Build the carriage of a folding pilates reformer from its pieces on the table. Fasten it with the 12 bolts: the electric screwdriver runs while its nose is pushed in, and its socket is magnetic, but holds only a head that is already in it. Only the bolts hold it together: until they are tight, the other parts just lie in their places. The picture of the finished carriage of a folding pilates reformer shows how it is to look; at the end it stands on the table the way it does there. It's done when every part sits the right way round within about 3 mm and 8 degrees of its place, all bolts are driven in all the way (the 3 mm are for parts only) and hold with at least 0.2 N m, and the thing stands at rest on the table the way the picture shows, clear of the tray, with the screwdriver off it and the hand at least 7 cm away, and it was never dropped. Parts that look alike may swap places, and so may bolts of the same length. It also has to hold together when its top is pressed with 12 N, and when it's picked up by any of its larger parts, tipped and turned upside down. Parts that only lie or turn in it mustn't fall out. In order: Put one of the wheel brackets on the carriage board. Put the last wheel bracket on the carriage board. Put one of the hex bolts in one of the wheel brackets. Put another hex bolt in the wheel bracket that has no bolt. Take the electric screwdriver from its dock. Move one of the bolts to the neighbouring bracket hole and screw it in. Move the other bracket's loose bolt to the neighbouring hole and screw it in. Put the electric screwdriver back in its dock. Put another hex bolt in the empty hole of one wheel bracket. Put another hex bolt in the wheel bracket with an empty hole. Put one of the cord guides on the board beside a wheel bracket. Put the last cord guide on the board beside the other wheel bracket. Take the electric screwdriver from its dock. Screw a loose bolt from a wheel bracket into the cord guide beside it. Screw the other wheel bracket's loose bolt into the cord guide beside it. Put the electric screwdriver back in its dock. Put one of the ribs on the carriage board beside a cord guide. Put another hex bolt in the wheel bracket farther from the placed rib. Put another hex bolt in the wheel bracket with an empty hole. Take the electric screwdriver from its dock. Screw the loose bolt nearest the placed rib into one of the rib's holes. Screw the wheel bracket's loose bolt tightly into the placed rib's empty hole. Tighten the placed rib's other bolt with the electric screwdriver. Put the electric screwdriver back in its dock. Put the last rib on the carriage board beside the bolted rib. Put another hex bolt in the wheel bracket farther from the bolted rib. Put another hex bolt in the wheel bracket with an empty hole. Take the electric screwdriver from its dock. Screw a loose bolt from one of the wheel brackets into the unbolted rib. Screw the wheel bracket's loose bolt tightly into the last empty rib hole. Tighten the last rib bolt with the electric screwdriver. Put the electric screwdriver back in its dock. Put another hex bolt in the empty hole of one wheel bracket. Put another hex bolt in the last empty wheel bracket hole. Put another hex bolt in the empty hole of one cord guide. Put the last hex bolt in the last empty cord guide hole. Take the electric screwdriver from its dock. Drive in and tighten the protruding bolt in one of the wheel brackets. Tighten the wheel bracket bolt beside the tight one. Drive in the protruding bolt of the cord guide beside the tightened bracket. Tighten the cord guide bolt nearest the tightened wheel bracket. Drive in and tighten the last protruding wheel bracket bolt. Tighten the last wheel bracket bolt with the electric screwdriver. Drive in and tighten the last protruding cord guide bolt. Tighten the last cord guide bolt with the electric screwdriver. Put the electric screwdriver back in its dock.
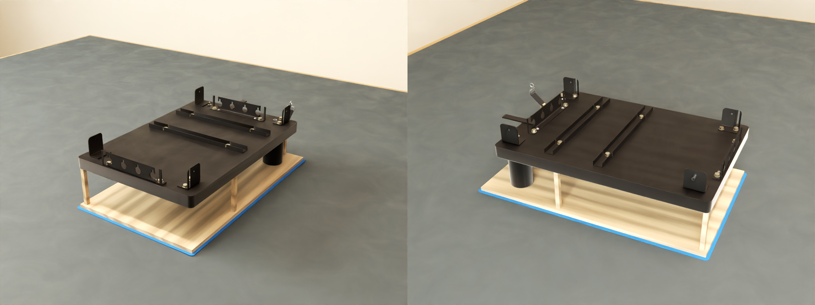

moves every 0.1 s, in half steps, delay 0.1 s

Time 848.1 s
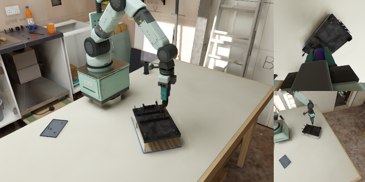C530 R530657507499600500456500410034e483546546

hold
hold
hold
hold
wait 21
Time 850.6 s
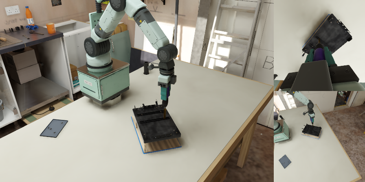C530 R530657507499600500456500410034e483546546

hold
hold
hold
hold
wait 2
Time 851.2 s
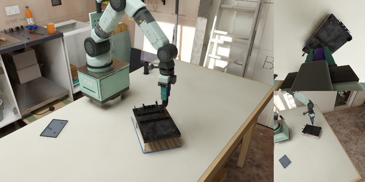C530 R530657507499600500456500410034e483546546

R500498500
R500494500
R500488500
R500484500
